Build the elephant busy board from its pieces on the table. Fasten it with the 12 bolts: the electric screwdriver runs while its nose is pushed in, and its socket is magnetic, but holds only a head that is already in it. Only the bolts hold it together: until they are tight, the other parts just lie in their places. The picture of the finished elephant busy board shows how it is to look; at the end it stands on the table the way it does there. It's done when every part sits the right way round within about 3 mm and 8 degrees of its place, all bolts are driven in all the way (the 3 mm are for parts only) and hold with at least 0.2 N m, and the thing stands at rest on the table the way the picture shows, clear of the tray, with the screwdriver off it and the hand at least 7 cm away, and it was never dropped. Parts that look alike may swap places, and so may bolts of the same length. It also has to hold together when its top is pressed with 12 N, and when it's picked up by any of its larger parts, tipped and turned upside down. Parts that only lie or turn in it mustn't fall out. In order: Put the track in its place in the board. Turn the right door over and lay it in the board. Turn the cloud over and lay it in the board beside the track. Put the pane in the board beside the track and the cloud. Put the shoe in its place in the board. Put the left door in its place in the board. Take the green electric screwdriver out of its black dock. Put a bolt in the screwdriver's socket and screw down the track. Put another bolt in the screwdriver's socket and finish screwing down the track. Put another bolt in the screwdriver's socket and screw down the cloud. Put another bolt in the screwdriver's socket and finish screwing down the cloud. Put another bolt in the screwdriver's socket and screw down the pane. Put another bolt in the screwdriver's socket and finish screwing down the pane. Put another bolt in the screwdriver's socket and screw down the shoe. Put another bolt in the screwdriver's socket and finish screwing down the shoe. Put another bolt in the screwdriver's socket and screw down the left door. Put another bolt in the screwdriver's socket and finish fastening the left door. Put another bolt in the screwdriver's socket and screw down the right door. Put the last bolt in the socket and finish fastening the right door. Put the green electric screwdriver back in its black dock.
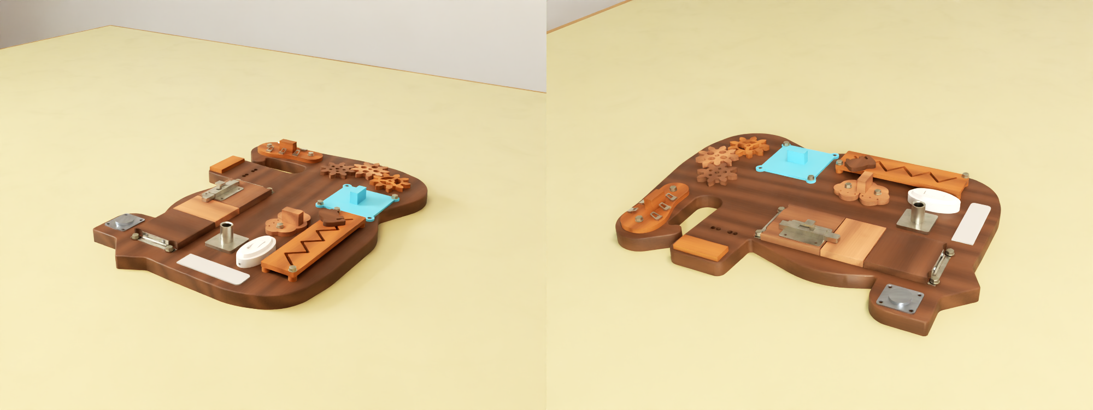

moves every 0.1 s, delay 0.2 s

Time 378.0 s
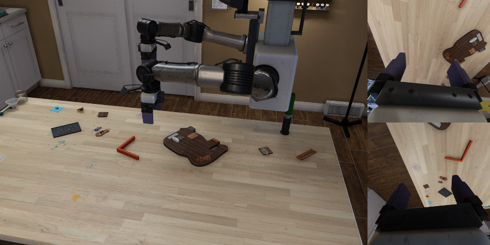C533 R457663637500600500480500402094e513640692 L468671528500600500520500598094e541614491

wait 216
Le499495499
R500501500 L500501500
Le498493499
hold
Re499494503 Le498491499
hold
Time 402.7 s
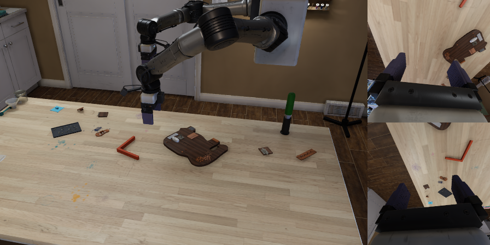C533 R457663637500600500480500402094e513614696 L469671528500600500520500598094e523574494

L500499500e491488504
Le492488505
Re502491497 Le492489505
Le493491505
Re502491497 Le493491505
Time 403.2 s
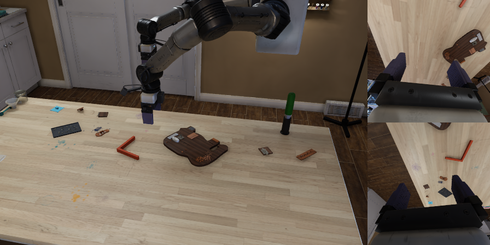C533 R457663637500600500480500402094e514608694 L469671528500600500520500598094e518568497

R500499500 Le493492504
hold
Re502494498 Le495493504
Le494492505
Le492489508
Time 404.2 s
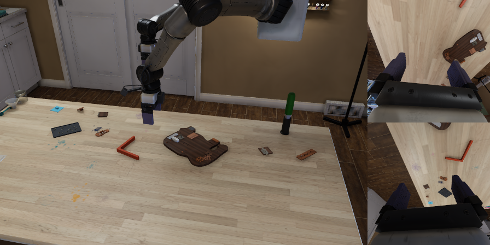C533 R457663637500600500480500402094e516602692 L468671528500600500520500598094e510558504

hold
hold
hold
hold
hold
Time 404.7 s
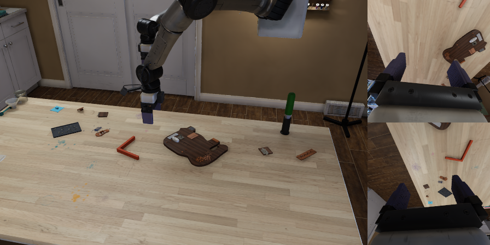C533 R457663637500600500480500402094e516601692 L468671528500600500520500598094e508556506

hold
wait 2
B500500502
B500500507
B500500515
B500500522
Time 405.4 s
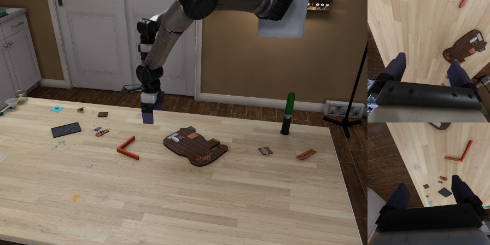C533 R457663636500600500481500402094e515601691 L469671527500600500520500598094e509556506

B500500529
B500500536
B500500542
B500500548
B500500554
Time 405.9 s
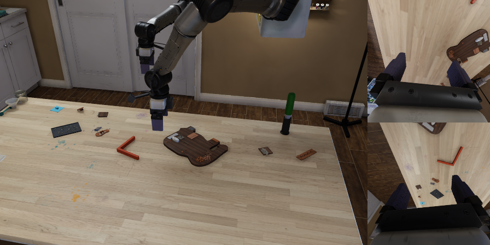C533 R456663619500600500492500400094e508601681 L480671513500600500508500600094e523556496

B500500560
B500500565
B500500570
B500500574
B500500577
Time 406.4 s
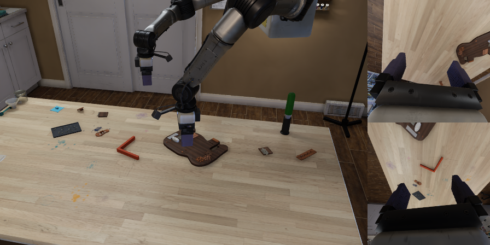C533 R460663587500600500514500401094e496601658 L507671488500600500486500599094e552556481

B500500580
B500500583
B500500585
B500500586
B500500586
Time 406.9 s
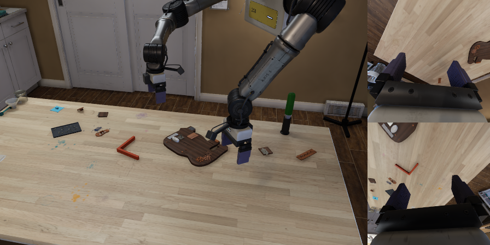C533 R476663546500600500543500410094e490601625 L550671466500600500457500590094e595556472

B500500587
B500500587
B500500586
B500500583
B500500581
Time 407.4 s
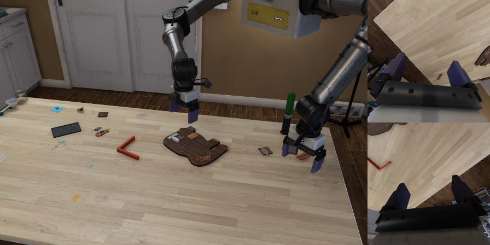C533 R505663510500600500569500428094e493601589 L601671457500600500431500573094e641556478

B500500579
B500500576
B500500572
B500500568
B500500563
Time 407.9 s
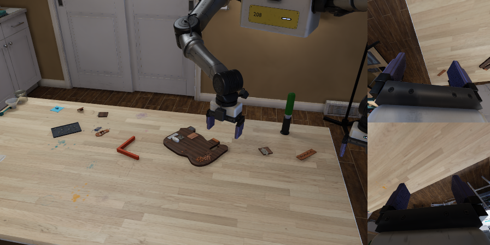C533 R540663487500600500587500450094e506601560 L647671463500600500413500550094e680556494

B500500557
B500500551
B500500546
B500500540
B500500533
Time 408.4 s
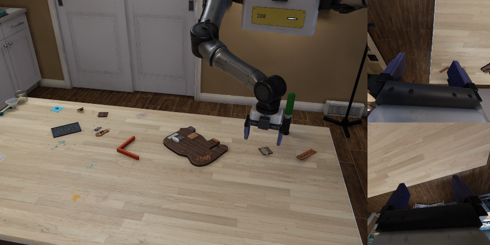C533 R568663477500600500595500469094e520601541 L677671476500600500405500531094e704556513

B500500526
B500500519
B500500512
hold
hold
